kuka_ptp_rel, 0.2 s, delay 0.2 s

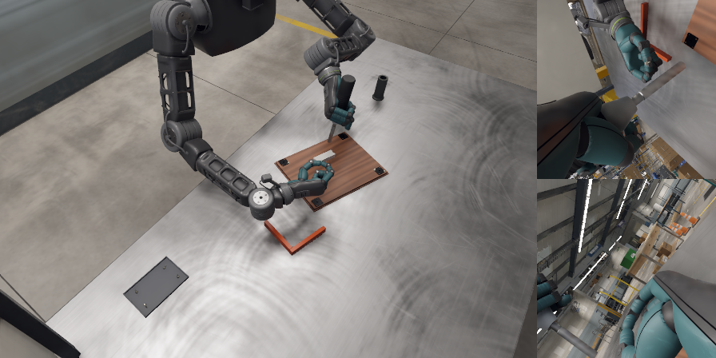R joints 14 22 -8 76 120 -69 -1, 536 -150 158, -30 95 12, 95 30 2, 0, tips 18 39 106, 20 51 108, 7 45 62, -10 43 56. L joints 54 16 -66 110 8 -71 -38, 575 -65 279, 92 22 -31, -13 95 28, 0, tips 37 -66 101, 19 -35 72, 5 -34 71, -9 -30 68. Torso joints 332. Base. Camera 936 -801 962, -45 47 -76, 72 69 0

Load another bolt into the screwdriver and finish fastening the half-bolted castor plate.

R: PTP_REL {A1 -0.11, A2 -2.42, A3 -1.08, A4 1.19, A5 -0.52, A6 2.07, A7 1.13}
L: PTP_REL {A1 1.54, A2 -0.98, A3 0.07, A4 -1.53, A5 -0.46, A6 -1.38, A7 -0.81}
